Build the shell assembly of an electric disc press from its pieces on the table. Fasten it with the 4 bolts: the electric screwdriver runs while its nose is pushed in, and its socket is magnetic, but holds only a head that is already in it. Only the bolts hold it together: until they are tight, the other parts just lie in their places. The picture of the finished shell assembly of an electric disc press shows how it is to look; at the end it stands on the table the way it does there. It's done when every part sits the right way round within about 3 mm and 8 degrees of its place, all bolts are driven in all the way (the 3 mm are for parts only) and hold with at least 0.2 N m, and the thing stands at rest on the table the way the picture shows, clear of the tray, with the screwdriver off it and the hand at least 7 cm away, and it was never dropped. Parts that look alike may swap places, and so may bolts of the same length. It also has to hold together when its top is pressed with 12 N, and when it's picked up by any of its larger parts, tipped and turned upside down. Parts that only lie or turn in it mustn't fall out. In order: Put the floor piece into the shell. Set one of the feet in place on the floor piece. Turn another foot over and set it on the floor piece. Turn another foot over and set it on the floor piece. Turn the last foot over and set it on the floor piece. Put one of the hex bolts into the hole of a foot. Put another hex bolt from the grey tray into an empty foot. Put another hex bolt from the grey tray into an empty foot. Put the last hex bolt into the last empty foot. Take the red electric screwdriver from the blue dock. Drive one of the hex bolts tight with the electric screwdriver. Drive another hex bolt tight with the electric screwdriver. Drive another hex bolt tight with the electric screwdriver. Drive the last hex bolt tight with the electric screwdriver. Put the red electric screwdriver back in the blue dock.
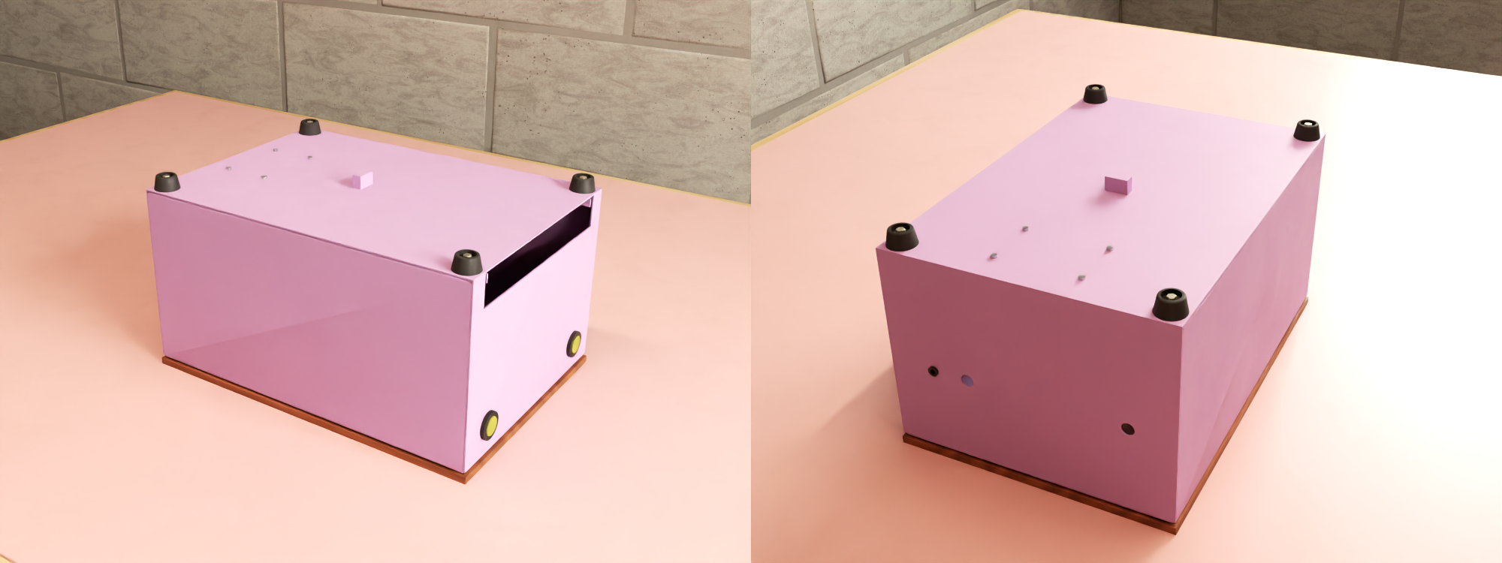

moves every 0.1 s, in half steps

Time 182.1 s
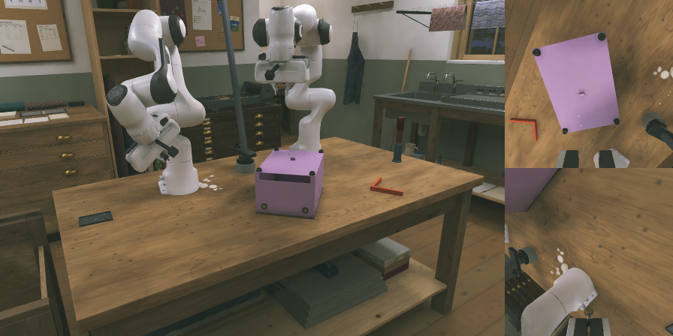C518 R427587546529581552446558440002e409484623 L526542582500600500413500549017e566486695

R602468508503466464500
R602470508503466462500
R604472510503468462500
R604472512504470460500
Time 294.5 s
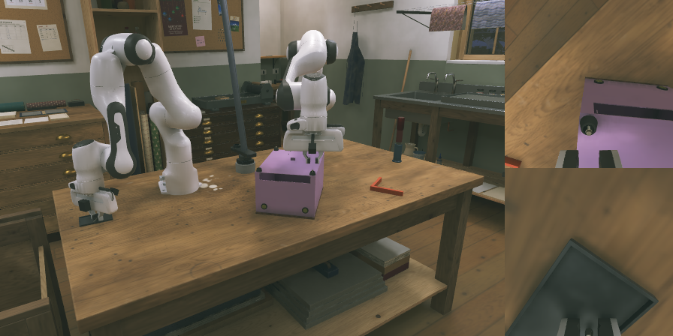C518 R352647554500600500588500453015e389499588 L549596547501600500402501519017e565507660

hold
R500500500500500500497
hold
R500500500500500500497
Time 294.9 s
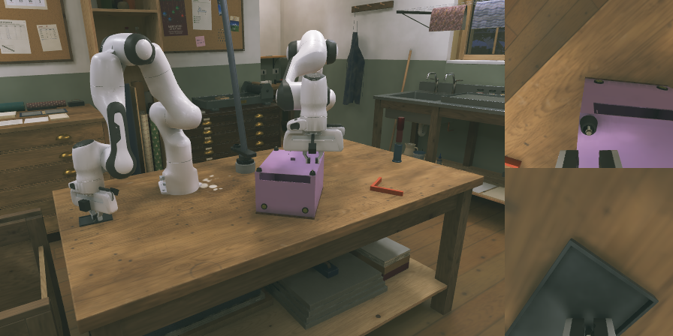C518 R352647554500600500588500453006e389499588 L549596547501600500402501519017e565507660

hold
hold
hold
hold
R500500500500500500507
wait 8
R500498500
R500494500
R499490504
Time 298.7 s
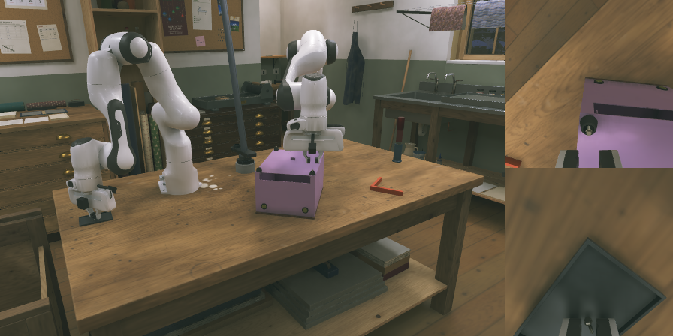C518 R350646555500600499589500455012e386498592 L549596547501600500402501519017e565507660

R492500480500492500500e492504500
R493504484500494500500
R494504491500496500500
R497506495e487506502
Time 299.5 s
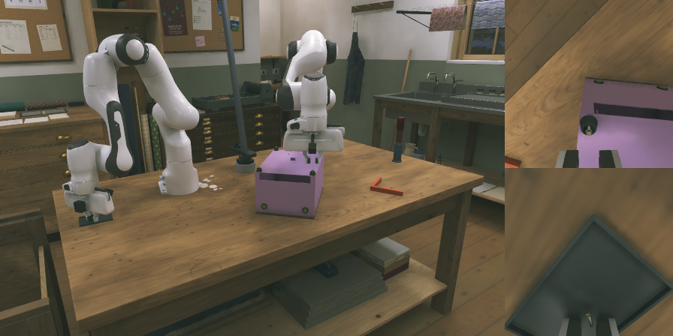C518 R349647552500600500591500459012e383499592 L549596547501600500402501519017e565507660

hold
hold
R500500500500500500496
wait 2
R500500500500500500497
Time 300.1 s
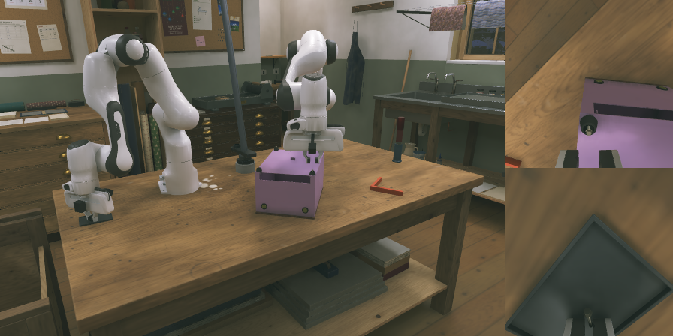C518 R349647552500600500591500459007e383499592 L549596547501600500402501519017e565507660

hold
hold
hold
R500500500500500500497
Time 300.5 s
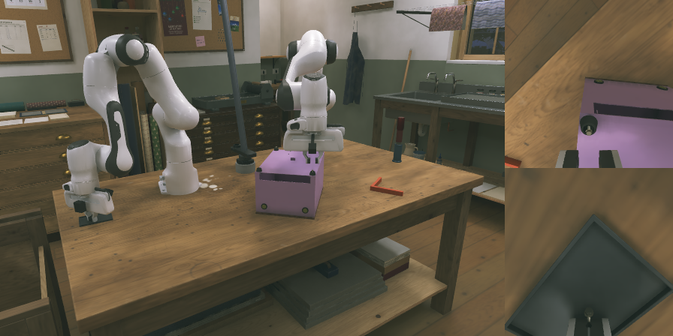C518 R349647552500600500591500459002e383499592 L549596547501600500402501519017e565507660

hold
hold
R500500500500500500504
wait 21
R500498500 L500494500
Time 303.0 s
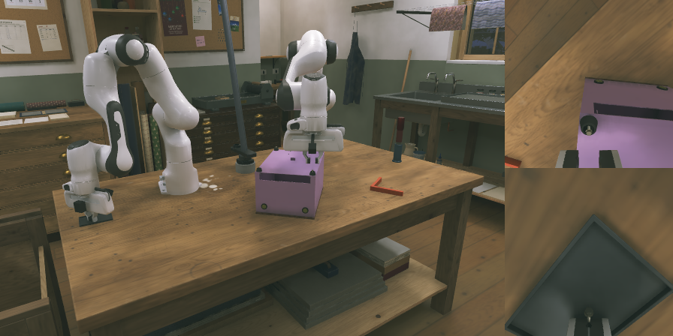C518 R349647552500600500591500459002e383499592 L549596547501600500402501519017e565507660

R500494500 L500484502
R508484502 L497466505
R518472502 L492450509500502500500
R532460502505500497500 L487430516500506500500
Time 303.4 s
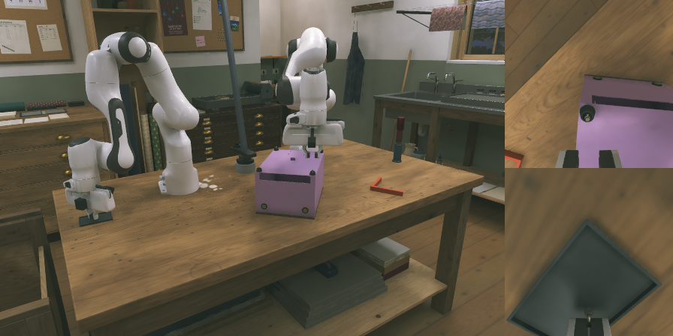C518 R351644552500600499591500459002e386497594 L549590548501600499402501519017e565504662

R548452505509500494500 L483416525502508500500
R564446507514500493500 L477410534500510500500
R578444509520502490500 L471410541500512500500
R586444511523502486500 L464412548502514500500
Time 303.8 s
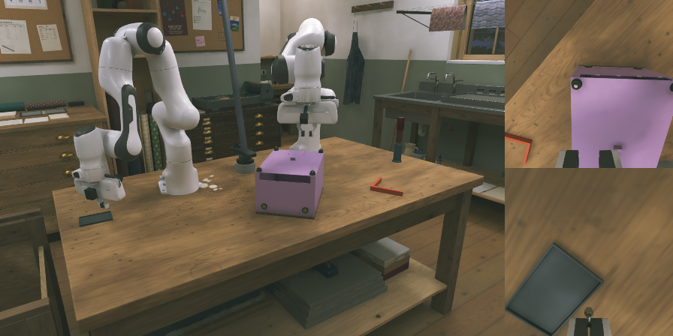C518 R361635553504600506591499458002e399489602 L545574554501600499403501525017e566497671

R589448512525500487500 L463416552502514500500
R591450512525500487500 L460422557500514500500
R592452510525502487500 L459424561500514500500
R592452510523502486500 L459432561502516500500
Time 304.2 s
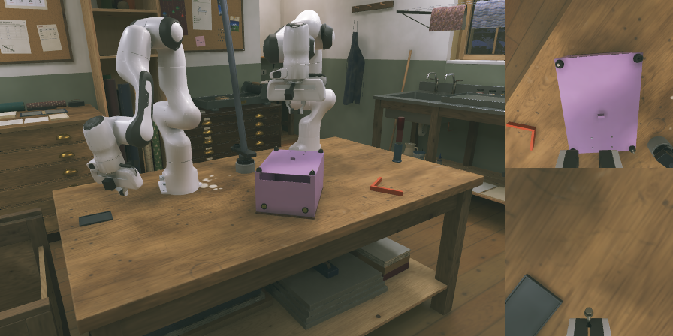C518 R382622556514596525590498456002e412485611 L536554567500600499407501536017e566491683

R593454512523500486500 L460440559502516500500
R594454510521500488500 L461452553502516500500
R594454510521502488500e540498526 L469464545500514500500
R594454510521502488500 L479480533502510500500
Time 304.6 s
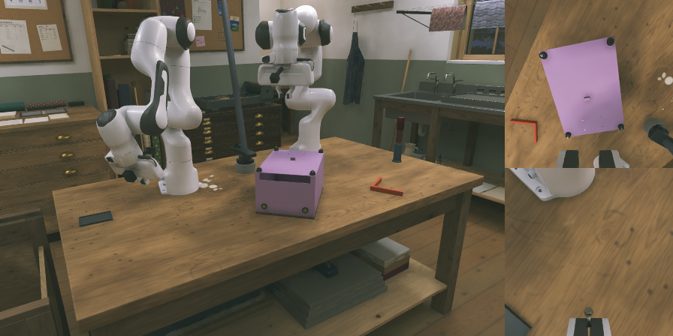C518 R402613558521590539589498455002e421483619 L528544578500600499412501547017e566487693

R594456510519500487500 L486490522
R596458511519500487500 L492496511502502500500
R596456511521502488500
R596456511521502488500
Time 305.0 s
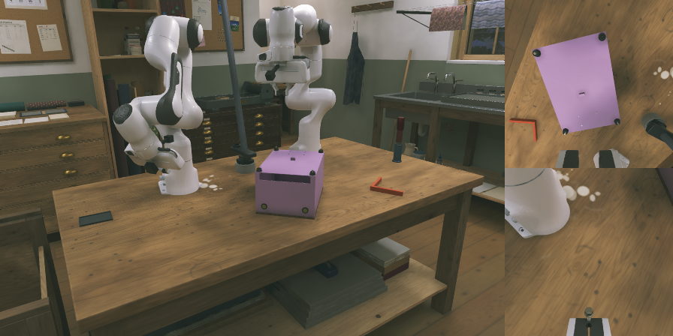C518 R420605560527583549589498455002e426483624 L526542581500600500413500549017e566486694

R596458511519502487500 L500500500
R598458511519500487500
R599458514521500488500e510502500
R599458514521502488500
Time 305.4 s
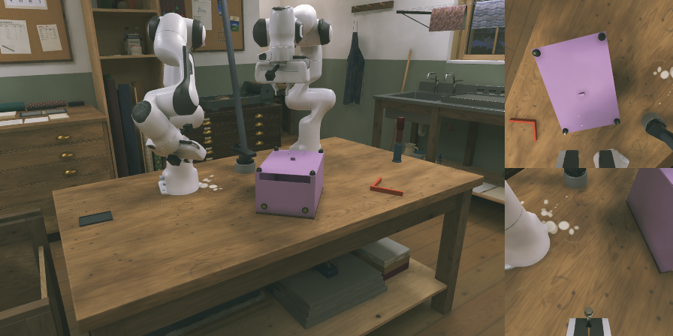C518 R440596563533574559589497454002e428484626 L526542581500600500413500549017e566486694

R597460513521502488500
R595460513521502488500
R598462511518502489500
R597460513518502489500
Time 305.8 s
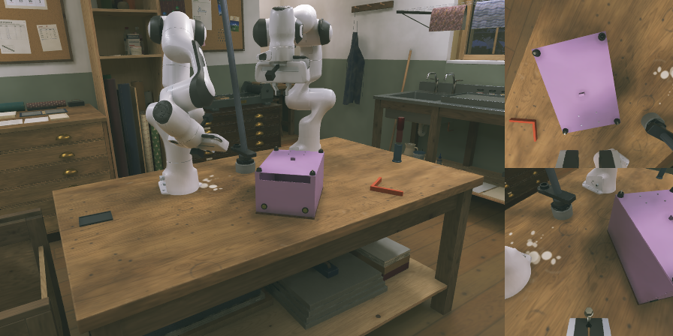C518 R463587566539561569588498452002e429484624 L526542581500600500413500549017e566486694

R597458515521500488500
R597458515523502486500
R599460515523502486500
R599462515523502488500
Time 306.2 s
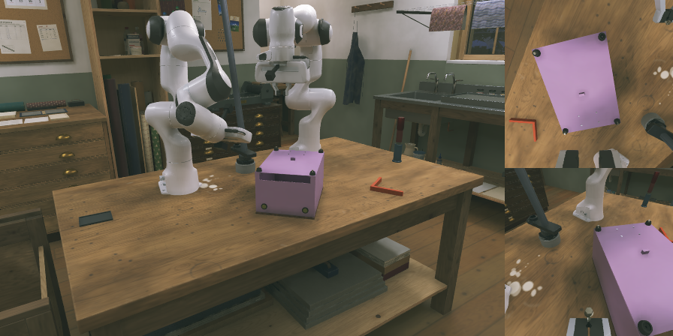C518 R484578570543546577588498452002e428484619 L526542581500600500413500549017e566486694

R600464518525502487500
R600466518525502487500
R598468519525502487500
R593472523523502486500
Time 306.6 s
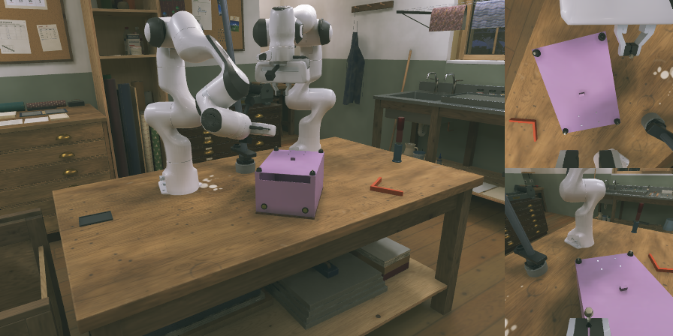C518 R505571574547529584587500451002e429485610 L526542581500600500413500549017e566486694

R590480528523502488500
R580486528518502491500
R566492525511502494500
R549498520505502495500
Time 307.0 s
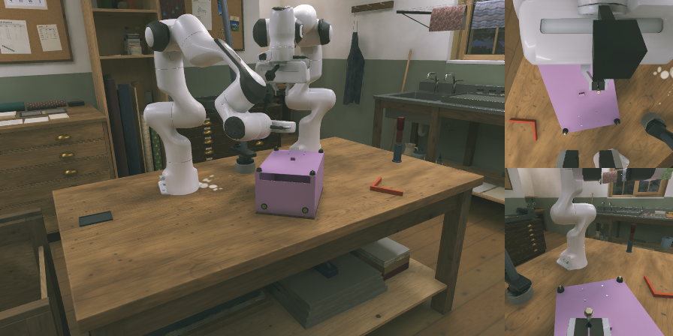C518 R521568579548515586587500451002e431488602 L526542581500600500413500549017e566486694

R532502514
R517502507
R505500503
hold
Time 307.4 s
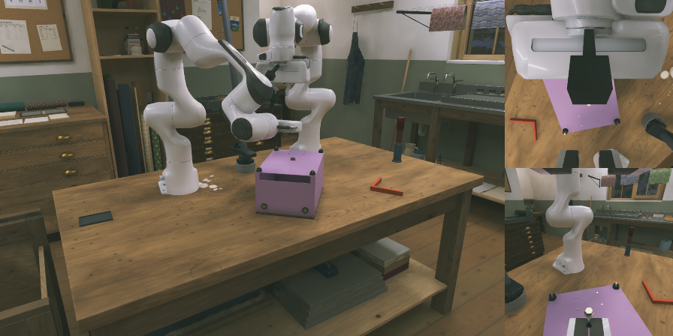C518 R526568582549514586587500451002e432488601 L526542581500600500413500549017e566486694

hold
hold
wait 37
L500506500
L500514500
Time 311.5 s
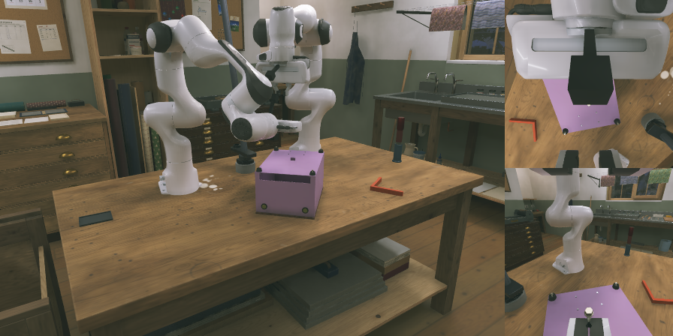C518 R526568582549514586587500450002e432488601 L526543581500600500413500549017e566486694

L500526500
L498532500
L498536498
L500536498
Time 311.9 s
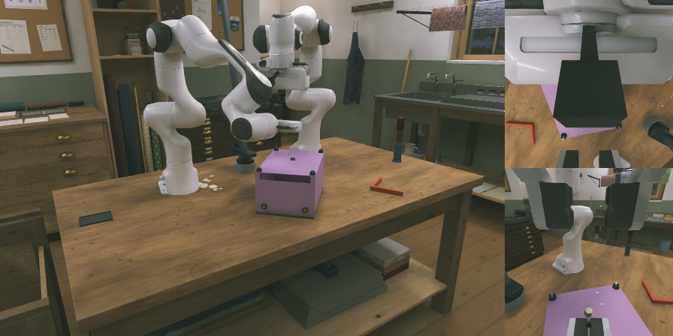C518 R526568581549514586587500450002e432488601 L526549581500600500413500549017e566487694

L500536500
L500534502
L500536502
L500536500
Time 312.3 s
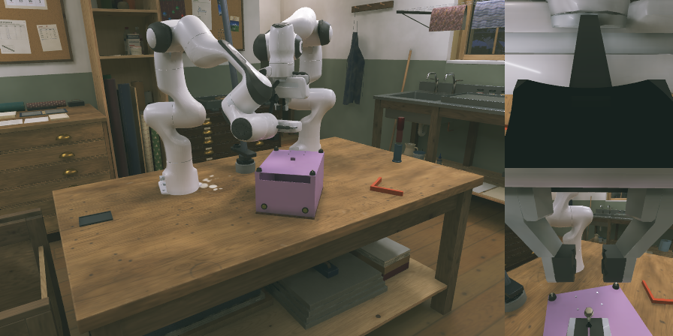C518 R526568581549514586587500450002e432488601 L526556581500600500413500549017e566487693

L500534500
L500530500
L500522500
L500516500
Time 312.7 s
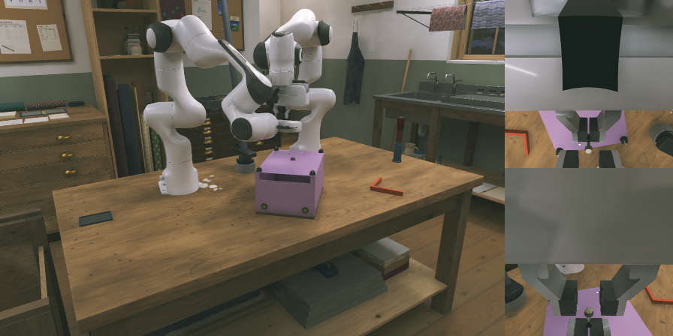C518 R526568581549514586587500450002e432488601 L526563581500600500413500549017e565487692

L500510500
L500508500
L500504500
L500504500
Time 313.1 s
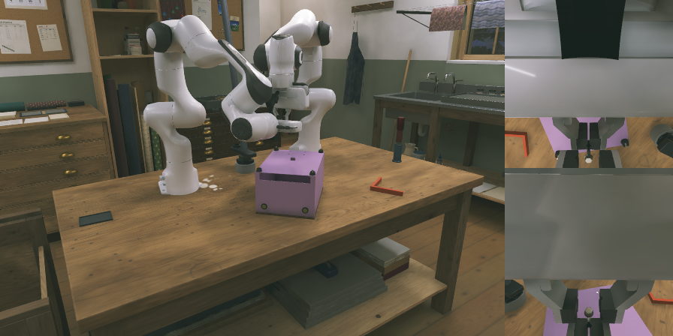C518 R526568581549514586587500450002e432488601 L526565581500600500413500549017e565487692

hold
hold
L500500500498500500483
hold
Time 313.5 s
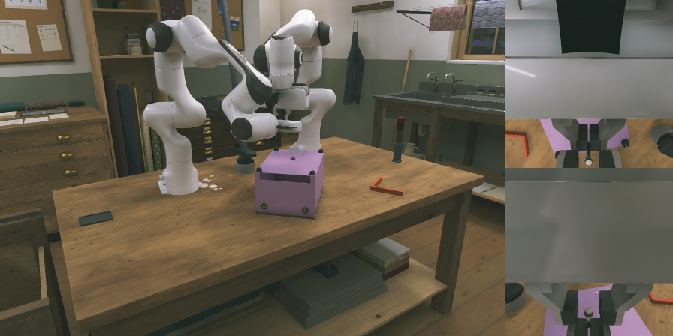C518 R526568581549514586587500450002e432488601 L526565581500600500413500549013e565487692

L498498500500500500500
hold
hold
L500500500
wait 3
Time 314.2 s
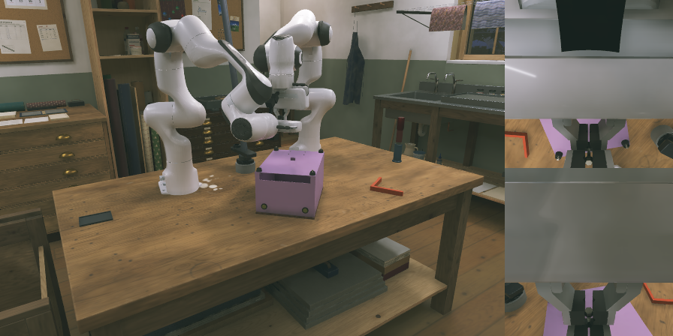C518 R526568581549513586587500450002e432488601 L526565581500600500413500549006e565487692

R500500500500500500514
R500500500500500500511
hold
hold
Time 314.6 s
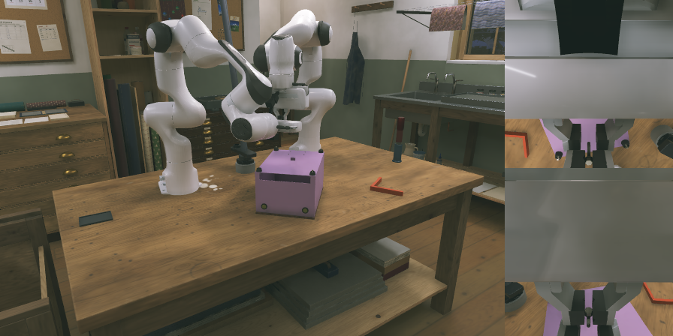C518 R526568581549513586587500451013e432488601 L526565581500600500413500549006e565487692

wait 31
R498500498
R496500491
R489498482
R483496470e487504483
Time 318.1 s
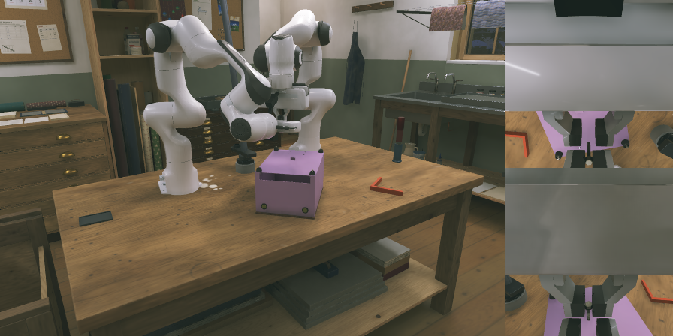C518 R525568580549514586587500450013e431488600 L526565581500600500413500549006e565487692

R474494456497500504500 L496502497500498500500
R467494442494500509500 L491506492498496500500
R458496433487502516500 L484514487496490499500
R453500428481502523500 L475524481496484501500
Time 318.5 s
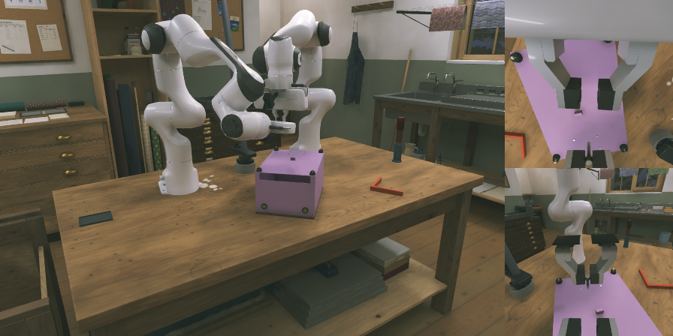C518 R517567568549521585586503450013e428489598 L524566580500600498411501546006e565488690

R448500422474504528500 L467534471494478501500
R447502418471506533500 L461544462492472500500
R445502416469506535500 L455552459489470502500
R441504417467506534500 L452556456489468502500
